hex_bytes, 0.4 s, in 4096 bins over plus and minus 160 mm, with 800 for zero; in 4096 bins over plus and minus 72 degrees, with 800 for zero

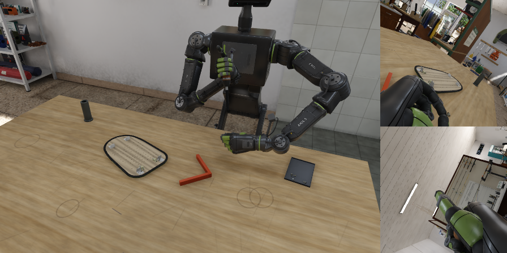R 164 319 965, 35 -49 -80, -93 -21 -29, 0, tips 66 95 80, 21 32 67, 6 29 60, -11 27 59, -29 44 73. L 143 613 897, -52 30 80, 85 12 51, 0, tips 18 -40 105, 19 -53 107, 6 -43 67, -10 -41 60, -22 -40 55. Base. Camera 728, 0 54 84, 100 0 0

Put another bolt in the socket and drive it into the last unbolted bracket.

800800800800800800FFF8008008008008008008008008008008008008008008008018A17FF7C086281CFFF800800800800800800800800800800800800800800800800800800
